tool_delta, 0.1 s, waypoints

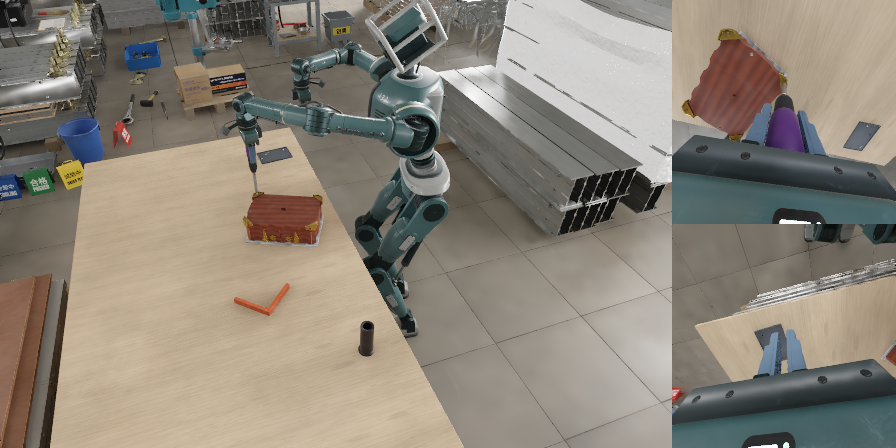R -156 963 1875, 0 100 0, 31 0 -95, 9. L -321 920 1469, -1 100 0, -38 0 93, 35. Base. Camera 1185, -1 65 76, 100 2 0

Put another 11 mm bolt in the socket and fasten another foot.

R500500500500500500501 L500500503500500500465 B500500500
